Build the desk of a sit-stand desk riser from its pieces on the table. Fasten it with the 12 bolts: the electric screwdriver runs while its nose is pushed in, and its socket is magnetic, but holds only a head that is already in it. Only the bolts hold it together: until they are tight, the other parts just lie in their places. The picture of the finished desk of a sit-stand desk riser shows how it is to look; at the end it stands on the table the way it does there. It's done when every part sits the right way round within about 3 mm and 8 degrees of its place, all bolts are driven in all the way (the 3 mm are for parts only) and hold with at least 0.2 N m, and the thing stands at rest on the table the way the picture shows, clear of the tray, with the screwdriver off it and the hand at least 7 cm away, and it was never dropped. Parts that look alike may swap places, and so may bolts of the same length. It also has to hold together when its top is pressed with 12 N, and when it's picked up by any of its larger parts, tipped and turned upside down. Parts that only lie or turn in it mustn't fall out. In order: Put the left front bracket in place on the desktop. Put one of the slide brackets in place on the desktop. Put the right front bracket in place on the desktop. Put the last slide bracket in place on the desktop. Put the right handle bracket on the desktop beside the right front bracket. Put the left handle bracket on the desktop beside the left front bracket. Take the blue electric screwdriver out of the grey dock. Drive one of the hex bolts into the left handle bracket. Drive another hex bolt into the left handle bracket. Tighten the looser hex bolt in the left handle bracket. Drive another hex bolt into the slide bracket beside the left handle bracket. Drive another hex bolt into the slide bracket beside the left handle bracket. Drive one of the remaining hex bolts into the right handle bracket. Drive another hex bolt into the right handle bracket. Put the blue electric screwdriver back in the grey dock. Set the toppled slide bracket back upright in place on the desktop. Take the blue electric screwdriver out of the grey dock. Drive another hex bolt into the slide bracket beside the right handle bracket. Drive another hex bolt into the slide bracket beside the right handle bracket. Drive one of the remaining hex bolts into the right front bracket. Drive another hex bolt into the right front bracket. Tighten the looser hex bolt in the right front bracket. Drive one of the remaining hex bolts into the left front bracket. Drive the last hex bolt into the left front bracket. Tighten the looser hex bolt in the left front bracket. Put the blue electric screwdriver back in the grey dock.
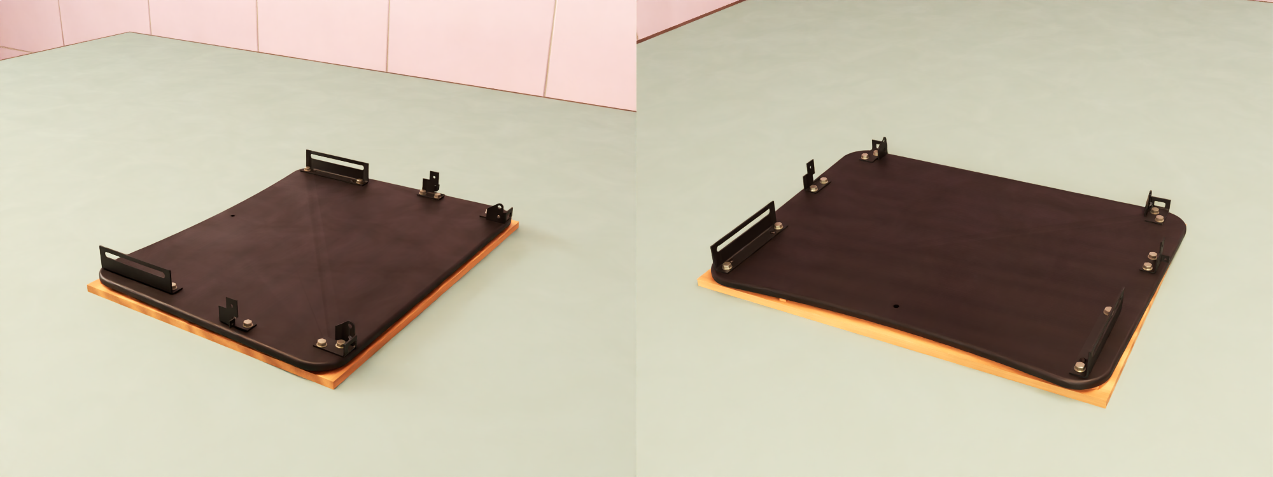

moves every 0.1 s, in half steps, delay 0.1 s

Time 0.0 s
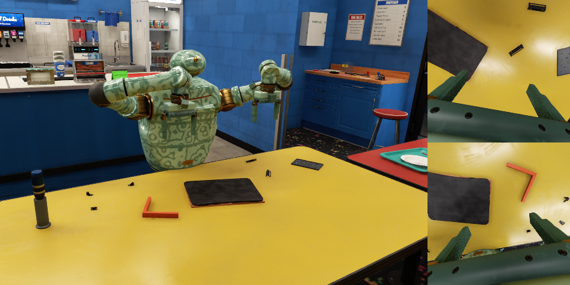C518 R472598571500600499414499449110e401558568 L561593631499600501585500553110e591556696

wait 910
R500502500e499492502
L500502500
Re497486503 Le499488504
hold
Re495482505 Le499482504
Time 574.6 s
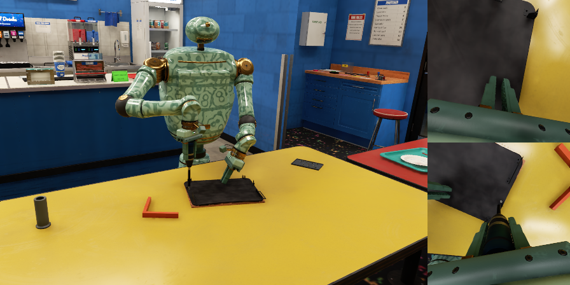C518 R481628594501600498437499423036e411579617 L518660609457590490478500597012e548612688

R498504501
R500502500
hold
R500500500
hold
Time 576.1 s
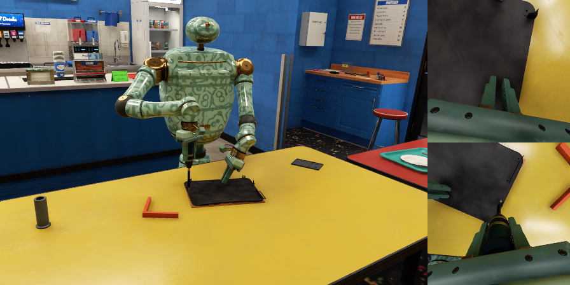C518 R481629594501600498437499423036e411579617 L518660609457590490478500597012e548612688

hold
hold
hold
hold
hold
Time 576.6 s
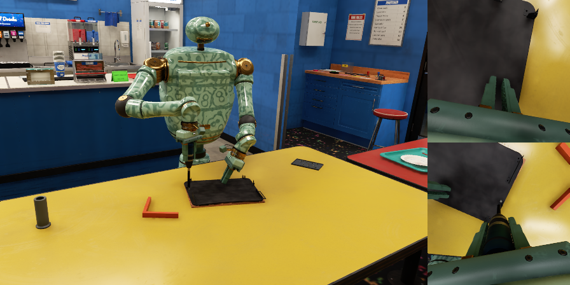C518 R481629594501600498437499423036e411579617 L518660609457590490478500597012e548612688

hold
hold
R500502500
R500504500
R500506500
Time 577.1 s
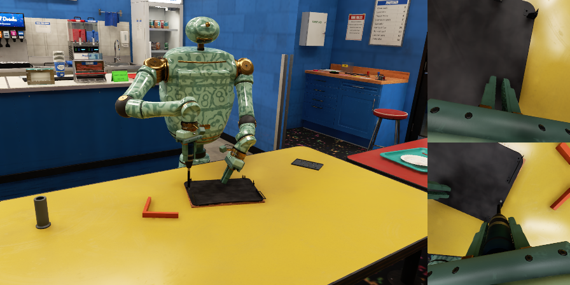C518 R481629594501600498437499423036e411579617 L518660609457590490478500597012e548612688

R501506502
R500508500
R500508500
R498508501
hold
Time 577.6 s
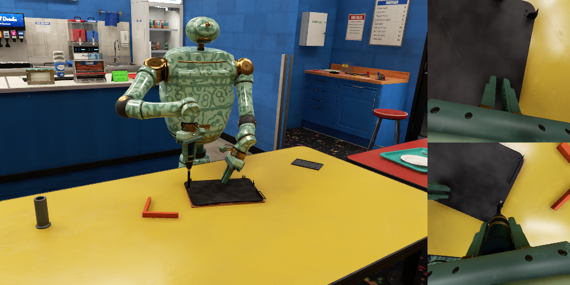C518 R481630594501600498437499423036e411580617 L518660609457590490478500597012e548612688

R498506501
R500508500
hold
hold
hold
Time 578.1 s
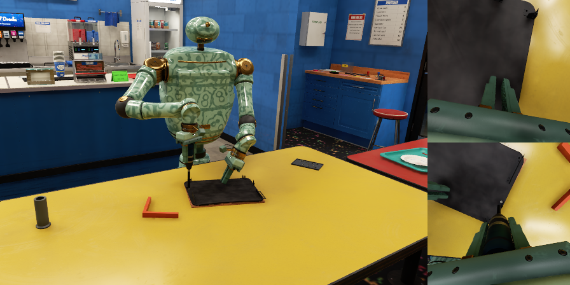C518 R481631594501600498437499423036e411580618 L518660609457590490478500597012e548612688

hold
hold
hold
hold
hold
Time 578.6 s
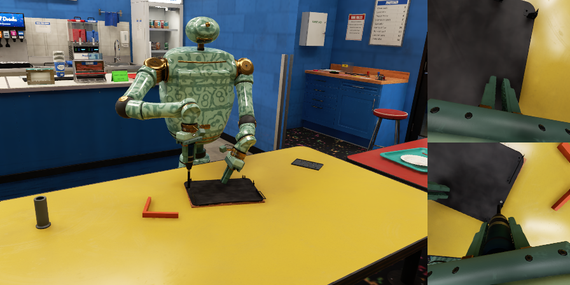C518 R481631594501600498437499423036e411580617 L518660609457590490478500597012e548612688

R498506501
hold
hold
R500504500500502500500
hold
